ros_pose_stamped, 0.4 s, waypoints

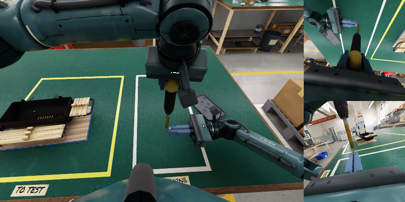R 393 -89 70, 0 100 3, 100 0 -1, 2. L 400 -71 266, 43 -7 -90, 17 98 0, 35. Base. Camera 111 -5 505, 70 -4 -71, -6 -100 0
right_pose: {position: {x: 0.3927, y: -0.0889, z: 0.0696}, orientation: {x: -0.494, y: -0.489, z: -0.507, w: 0.509}}
right_gripper: {position: 0.0018}
left_pose: {position: {x: 0.4003, y: -0.0712, z: 0.2663}, orientation: {x: 0.085, y: 0.971, z: -0.019, w: 0.222}}
left_gripper: {position: 0.0353}
base: {forward: 0.0000, left: 0.0000, turn_left: 0.000}

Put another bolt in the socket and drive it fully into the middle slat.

right_pose: {position: {x: 0.3925, y: -0.0801, z: 0.0713}, orientation: {x: -0.494, y: -0.490, z: -0.507, w: 0.509}}
right_gripper: {position: 0.0000}
left_pose: {position: {x: 0.3999, y: -0.0711, z: 0.2673}, orientation: {x: 0.085, y: 0.971, z: -0.019, w: 0.222}}
left_gripper: {position: 0.0001}
base: {forward: 0.0000, left: 0.0002, turn_left: 0.000}
